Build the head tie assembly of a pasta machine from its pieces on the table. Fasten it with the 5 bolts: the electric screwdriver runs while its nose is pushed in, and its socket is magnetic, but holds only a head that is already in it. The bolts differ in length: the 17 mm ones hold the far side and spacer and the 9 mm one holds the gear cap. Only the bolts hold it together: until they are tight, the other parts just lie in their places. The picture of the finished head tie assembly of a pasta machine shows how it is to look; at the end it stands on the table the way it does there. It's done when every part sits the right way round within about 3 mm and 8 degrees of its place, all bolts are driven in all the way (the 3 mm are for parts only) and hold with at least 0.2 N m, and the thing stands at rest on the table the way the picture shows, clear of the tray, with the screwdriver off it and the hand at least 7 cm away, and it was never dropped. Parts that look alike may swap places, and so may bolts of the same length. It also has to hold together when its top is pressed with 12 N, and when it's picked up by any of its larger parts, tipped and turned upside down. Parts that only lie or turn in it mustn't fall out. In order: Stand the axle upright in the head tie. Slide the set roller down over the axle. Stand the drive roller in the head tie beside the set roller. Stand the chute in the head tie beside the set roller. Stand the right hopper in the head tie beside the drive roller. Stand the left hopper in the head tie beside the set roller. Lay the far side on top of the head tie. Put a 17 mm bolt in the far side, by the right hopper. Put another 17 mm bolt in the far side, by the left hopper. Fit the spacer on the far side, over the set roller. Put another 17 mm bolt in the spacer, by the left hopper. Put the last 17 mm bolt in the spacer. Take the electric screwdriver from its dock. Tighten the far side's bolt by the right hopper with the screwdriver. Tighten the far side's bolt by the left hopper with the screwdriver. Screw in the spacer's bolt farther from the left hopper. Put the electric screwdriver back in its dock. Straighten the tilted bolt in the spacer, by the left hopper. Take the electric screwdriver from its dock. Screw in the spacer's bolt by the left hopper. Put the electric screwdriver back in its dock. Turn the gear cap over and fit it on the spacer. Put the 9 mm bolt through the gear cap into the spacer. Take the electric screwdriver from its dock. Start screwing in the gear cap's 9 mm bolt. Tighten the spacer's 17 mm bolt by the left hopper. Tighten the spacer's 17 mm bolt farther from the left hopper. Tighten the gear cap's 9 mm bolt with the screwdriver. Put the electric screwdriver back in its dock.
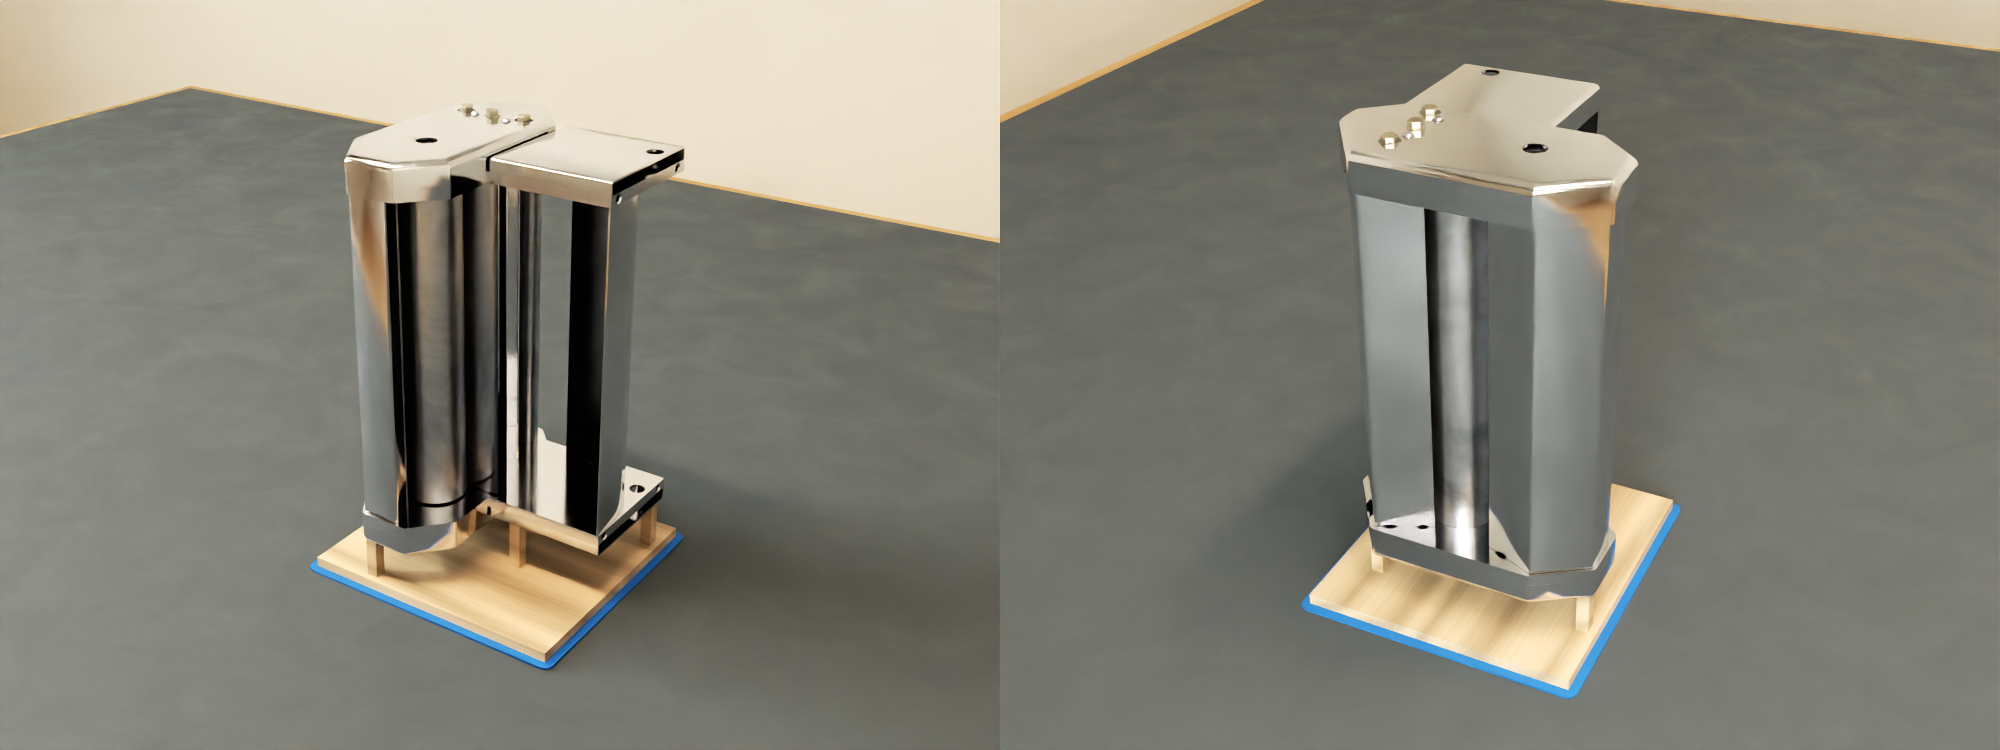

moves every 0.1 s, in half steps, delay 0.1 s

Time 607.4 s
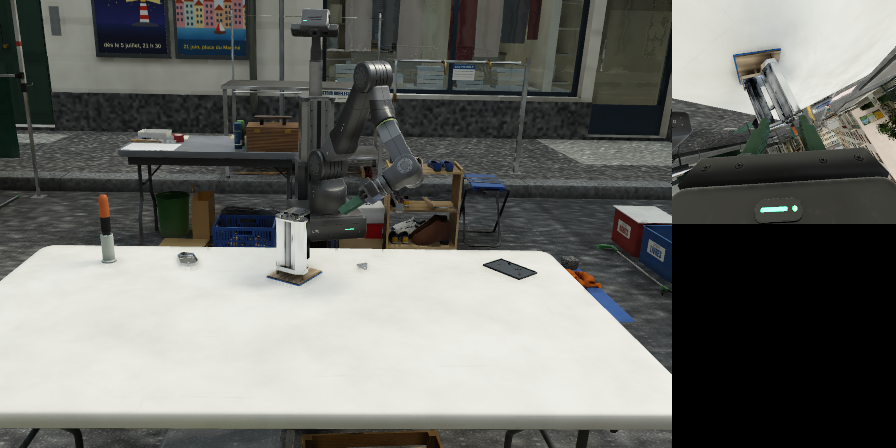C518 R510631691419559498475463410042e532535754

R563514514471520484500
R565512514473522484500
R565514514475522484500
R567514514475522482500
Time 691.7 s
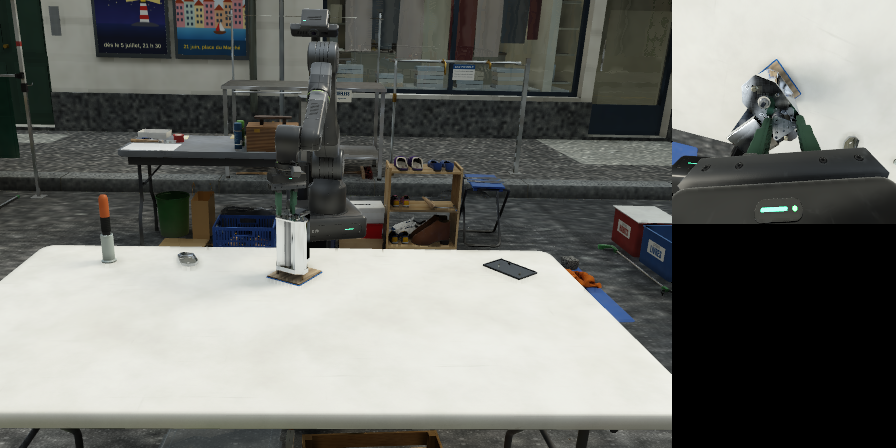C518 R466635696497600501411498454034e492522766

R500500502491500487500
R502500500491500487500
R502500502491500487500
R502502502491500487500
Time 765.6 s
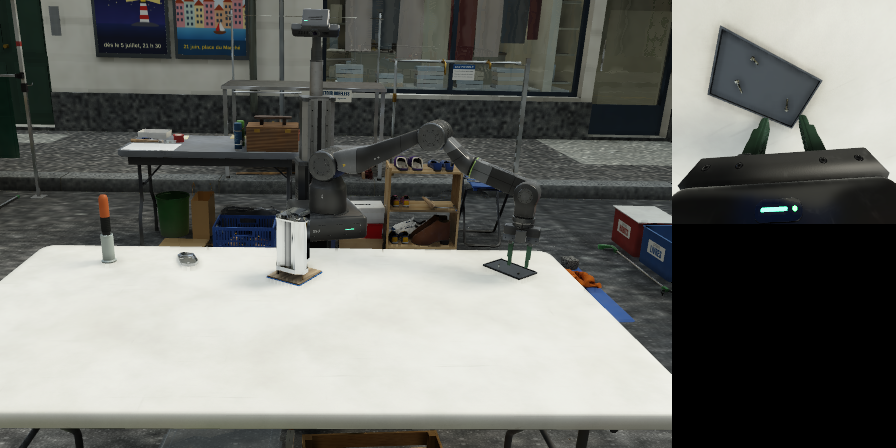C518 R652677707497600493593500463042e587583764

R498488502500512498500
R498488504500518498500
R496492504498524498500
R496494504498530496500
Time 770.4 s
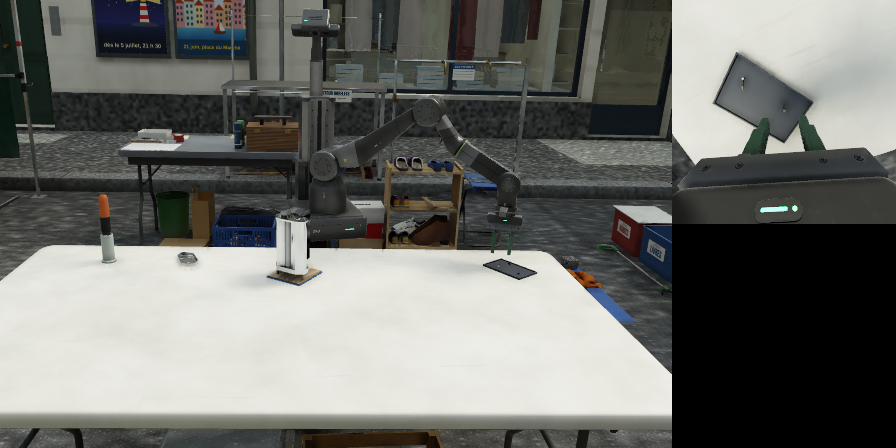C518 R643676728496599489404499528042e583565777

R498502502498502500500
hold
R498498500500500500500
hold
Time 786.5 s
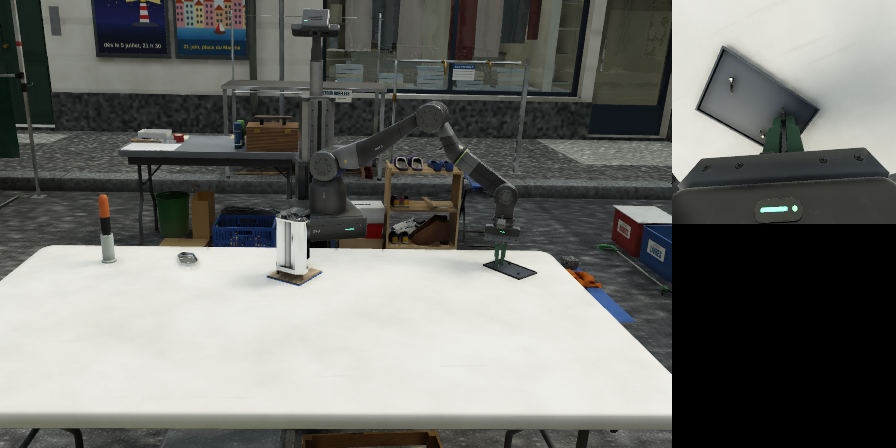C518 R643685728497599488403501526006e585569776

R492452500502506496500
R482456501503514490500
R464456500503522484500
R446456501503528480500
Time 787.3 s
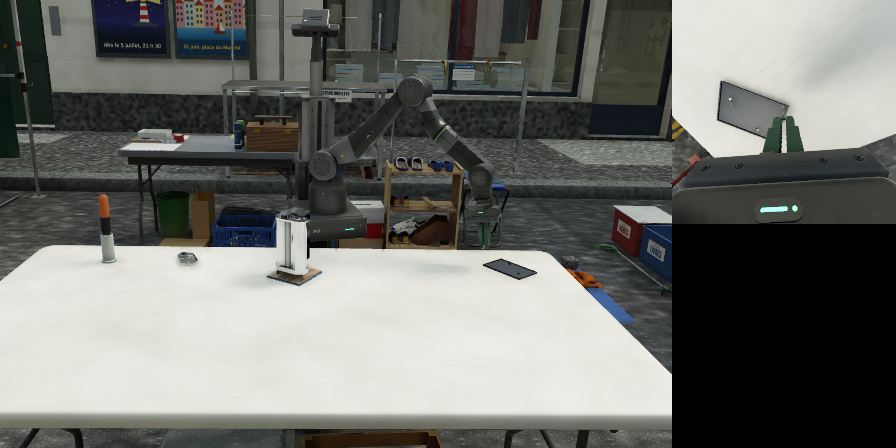C518 R624666728516598489417519552006e563541777

R404460498503528480500
R404462498503526480500
R402464496503526480500
R402464496503526482500
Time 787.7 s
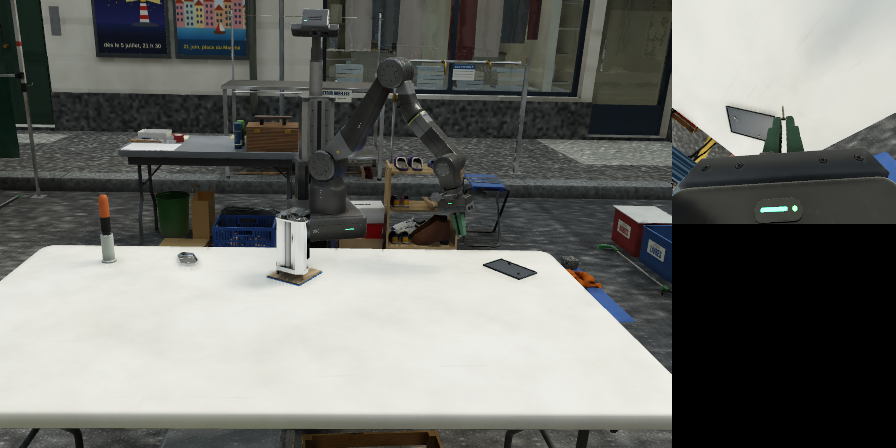C518 R606658727528595487432529567006e550532779

R402464496503526482500
R402466496503524482500
R399468494503524482500
R399470494503526482500
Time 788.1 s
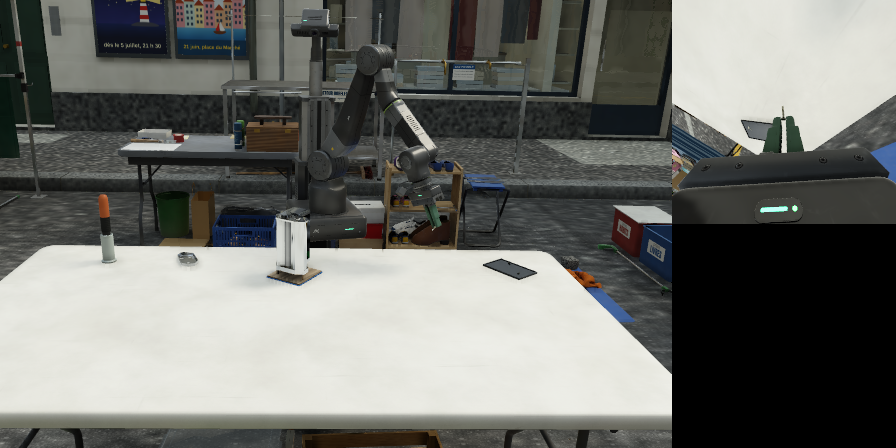C518 R585651726539591483451536579006e532522782

R399470494503526482500
R397470492503524482500
R397470492503524482500
R399470494503526482500
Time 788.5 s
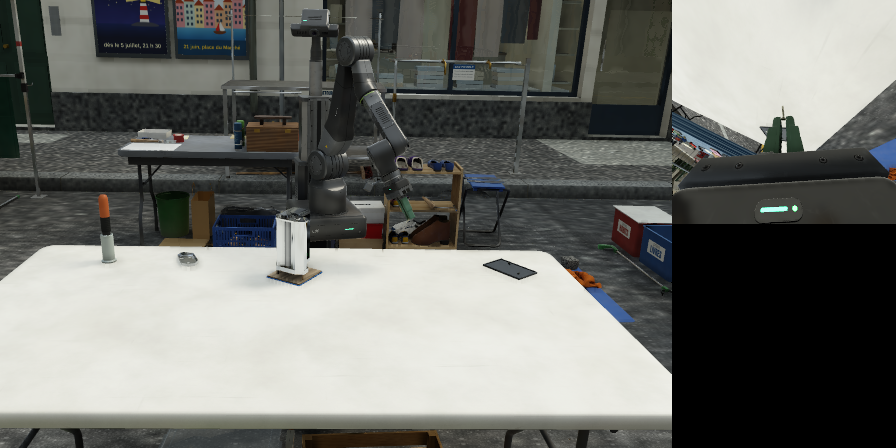C518 R564644725547585476473540587006e516516786

R399472494503526482500
R399472494503524482500
R399472492503524482500
R399474492503526482500
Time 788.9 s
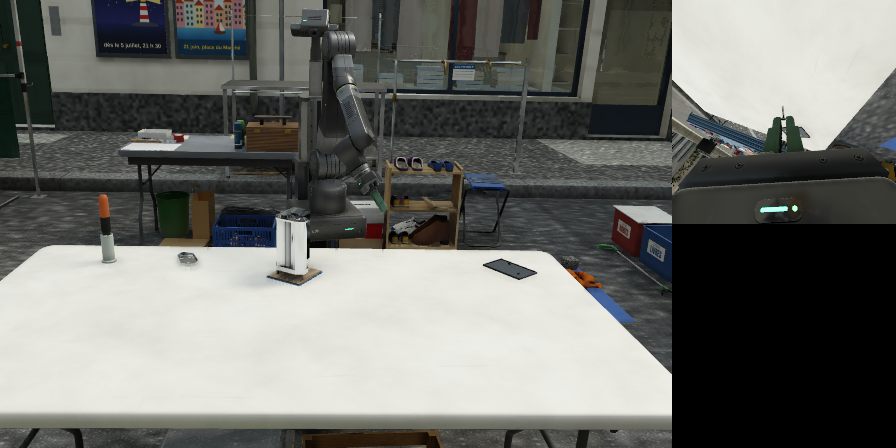C518 R542638723554578468496541591006e502513793

R399476492503526482500
R399476492503526482500
R399474490503526482500
R397474490503526480500
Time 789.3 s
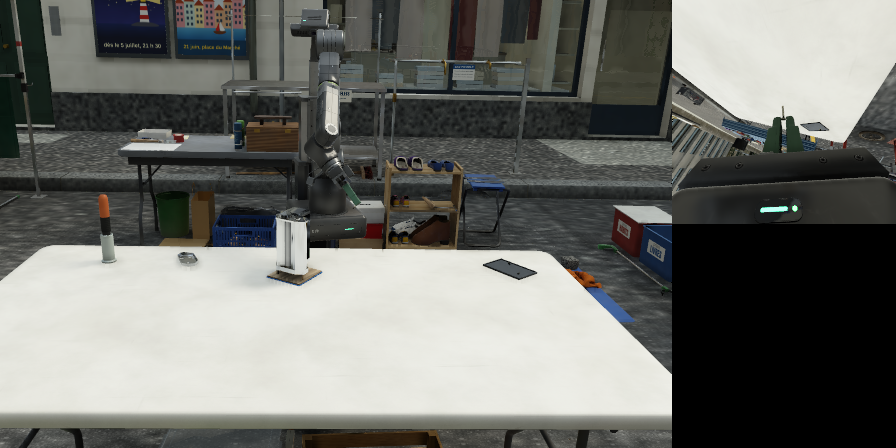C518 R517631721558569457522537590006e494512798

R399476490503526480500
R401478488503528480500
R399480486503528480500
R399480486503528480500
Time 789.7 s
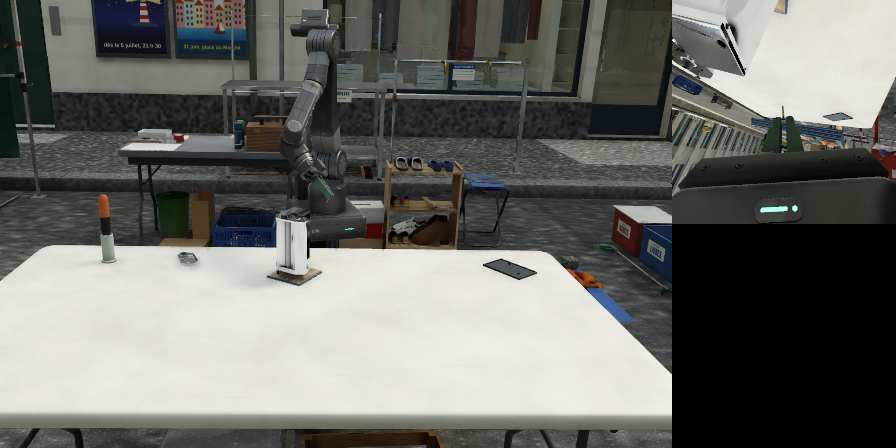C518 R495626719558561446545531584006e488513796

R399480484503528480500
R401482484503530478500
R407486482505530478500
R415488481505530478500
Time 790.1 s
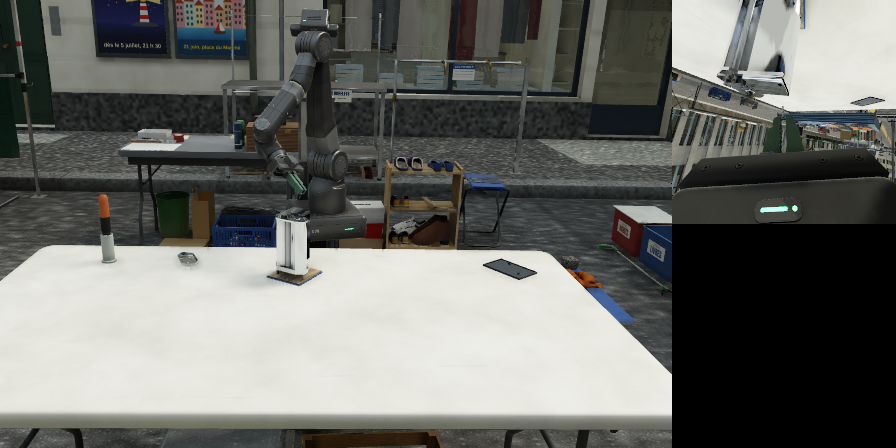C518 R475622716555553436564521574006e482514793

R425492481503528480500
R437496480501528480500
R457502481501524482500
R477508481501520486500
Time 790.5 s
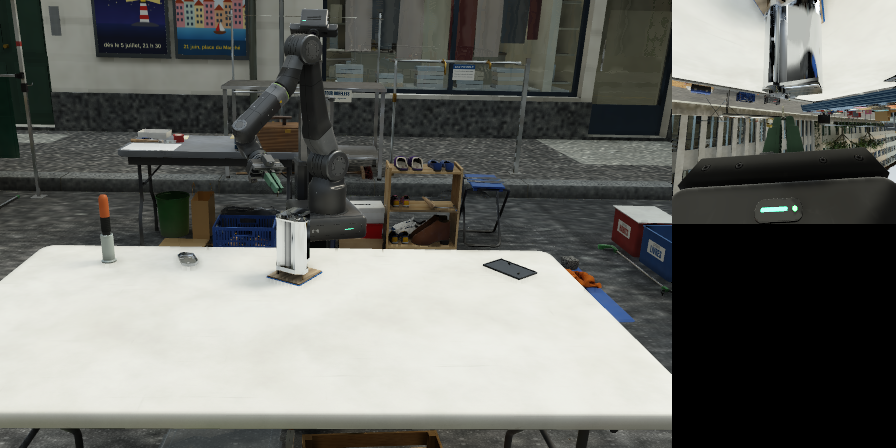C518 R458620712549546426581508558006e473516789

R495514480501514490500
R507516482502508496500
R507512488
hold
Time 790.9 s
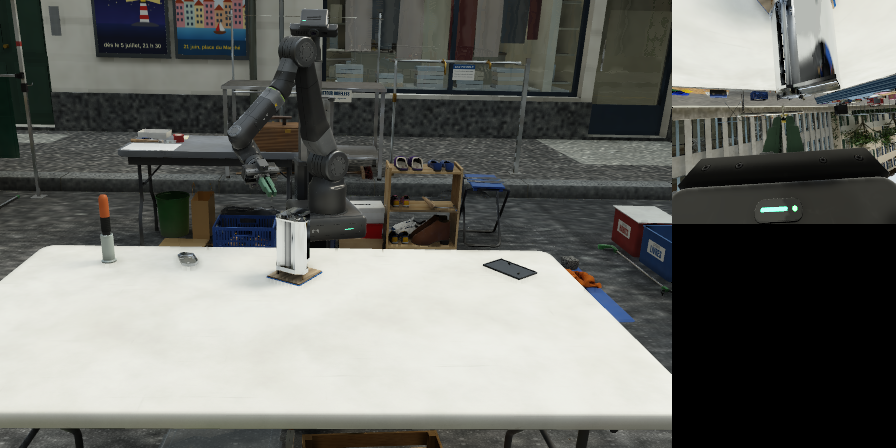C518 R455623707544544422587500549006e469518786

R502498502500500500500
hold
hold
R502500500
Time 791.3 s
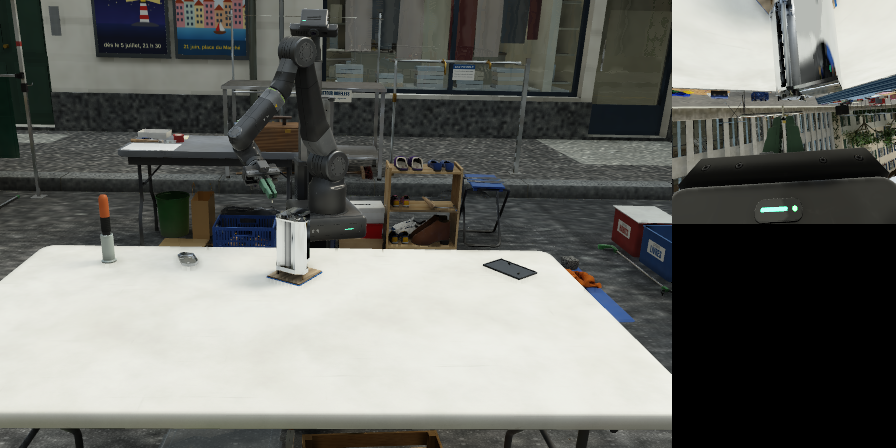C518 R455624707544544422587500549006e469518785

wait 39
R508498494498500498500
R515498481496500498500
R522498469490500495500
R528498460481500489500
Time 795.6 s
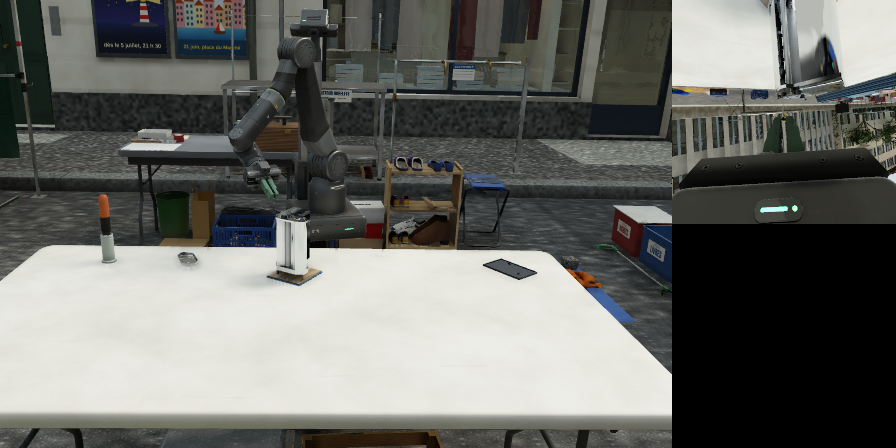C518 R458623703545540420587500549006e468519783

R525500458477502487500
R522506465477502489500
R517514477483500491500
R511518487
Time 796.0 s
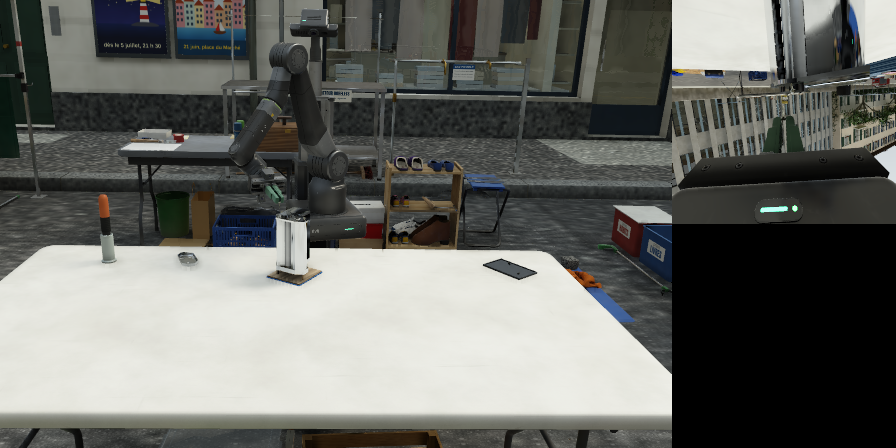C518 R462624695547525415588500548006e463523776

R506516496
hold
hold
hold
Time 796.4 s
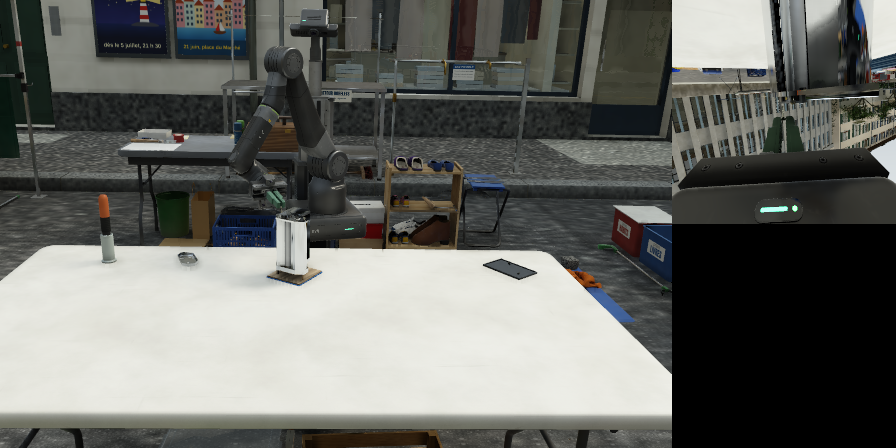C518 R463627694547523415587500549006e459526772

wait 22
R502500502
R502502502
R502502502
R502502502500500502500
R502504502
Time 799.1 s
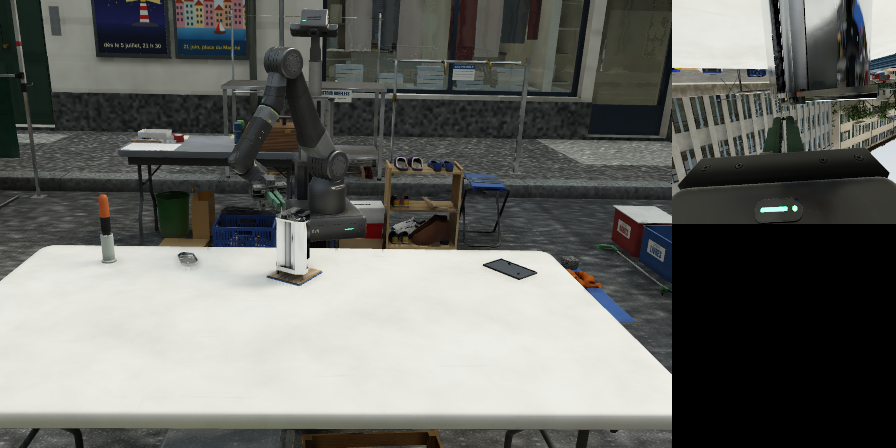C518 R463628694547523415587500549006e459526771

R502504502
hold
R502502502
R502504500
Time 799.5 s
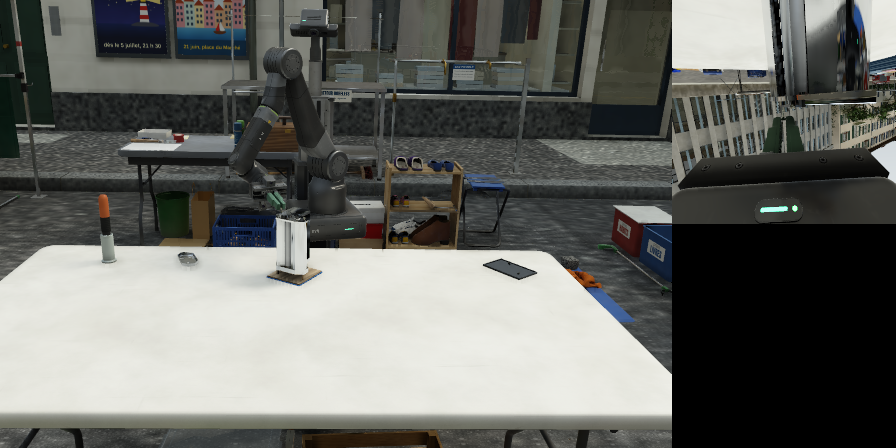C518 R463628694547524415587501549006e458527771

R502504500
R504502500
R504502502
R502504502
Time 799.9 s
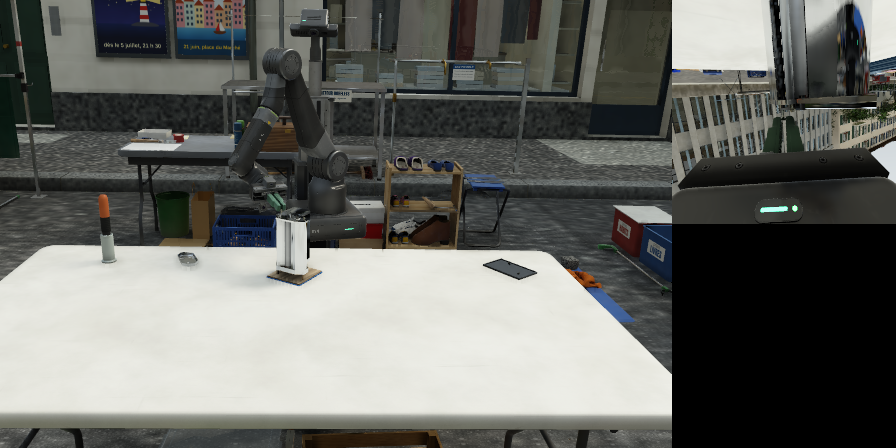C518 R463629694547524415587501549006e458527770

hold
R502504500
R502504500
R502504500
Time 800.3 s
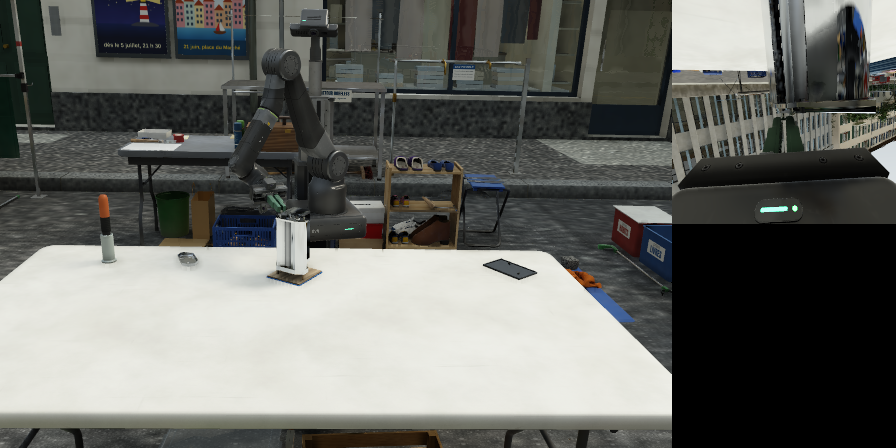C518 R463631694547524415587501549006e457528770

R500504502
R502498502
hold
hold
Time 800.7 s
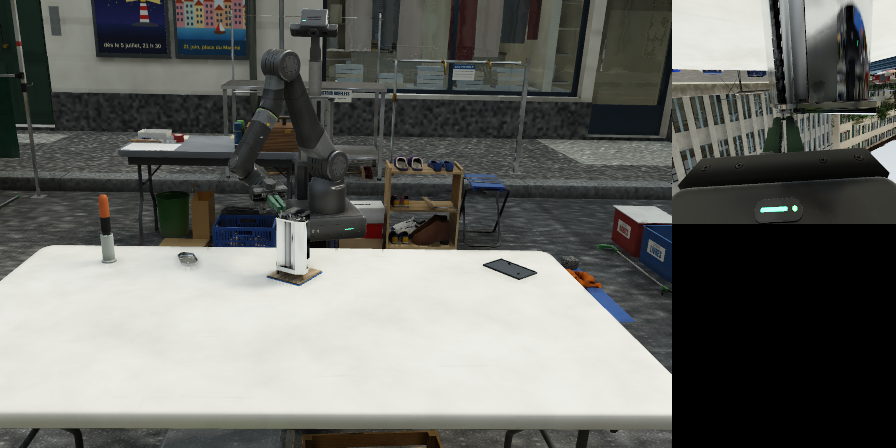C518 R463630694547523415587501549006e457528769

hold
hold
hold
hold
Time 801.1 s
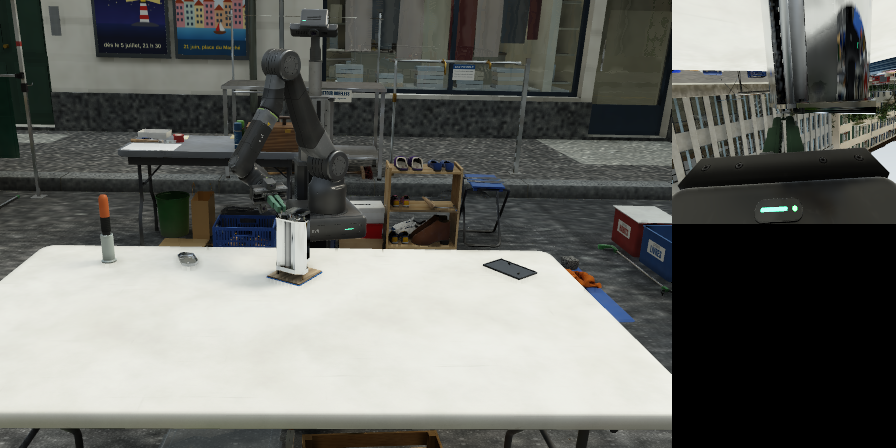C518 R463631694547524415587501549006e457528769

hold
hold
hold
hold
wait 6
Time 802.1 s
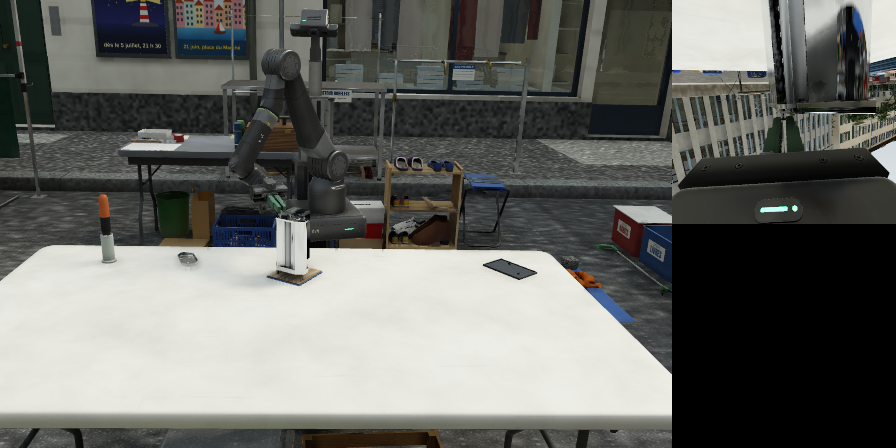C518 R463631694547524415587501549006e457528769

hold
hold
hold
hold
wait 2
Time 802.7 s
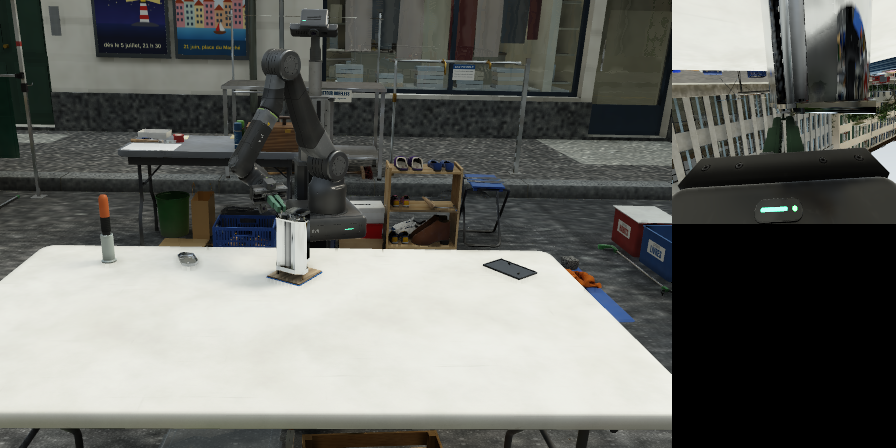C518 R463631694547524415587501549006e457528769

hold
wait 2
R500500500
R500502500
R502502502
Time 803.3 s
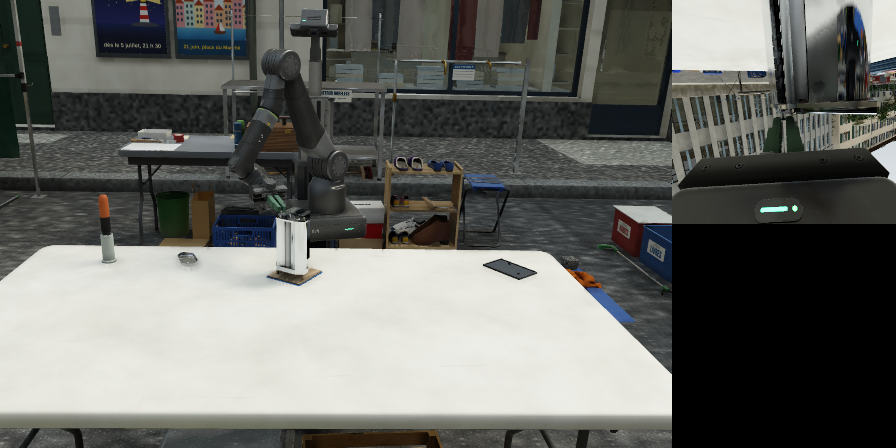C518 R463631694547523415587501549006e457528769

hold
R502502502500500500500
hold
hold
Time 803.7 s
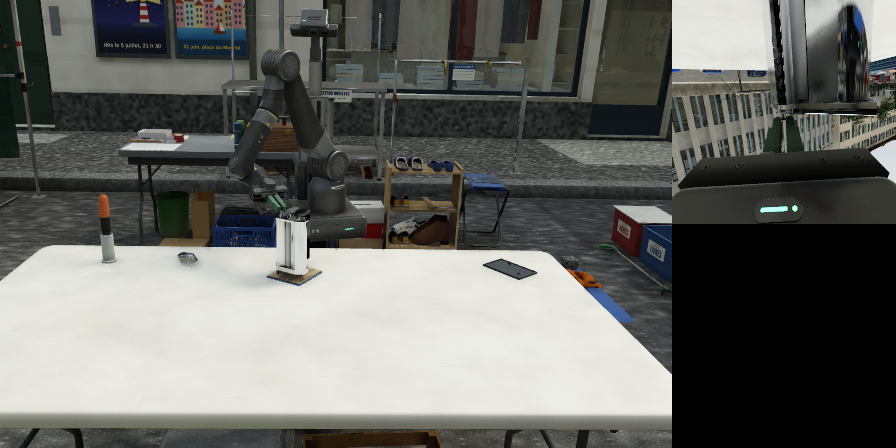C518 R463631694547523415587501549006e457528769

hold
hold
hold
hold
